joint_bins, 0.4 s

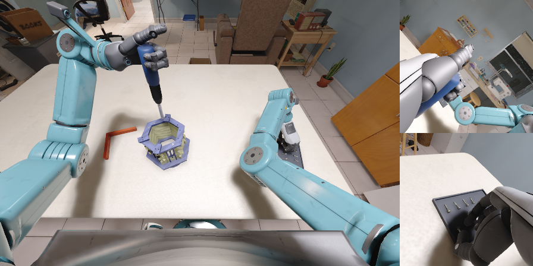R joints 54 -17 42 72 -74 -115 125, 463 -370 9, 4 -15 -99, -96 -29 1, 4, tips 18 33 106, 18 61 108, 7 43 74. L joints 57 23 -15 92 122 -89 45, 437 93 378, -79 -61 0, -61 79 8, 0, tips 67 -94 80, 22 -48 81, 5 -45 80. Torso joints 244. Base. Head 0 55. Camera 167 0 526, 57 0 -82, 0 -100 0

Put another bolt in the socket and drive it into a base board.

125 131 124 124 135 127 133 11 128 128 128 128 128 128 128 128 128 128 128 128 128 128 128 128 0 128 128 128 128 128 128 128 128 128 128 128 128 128 128 128
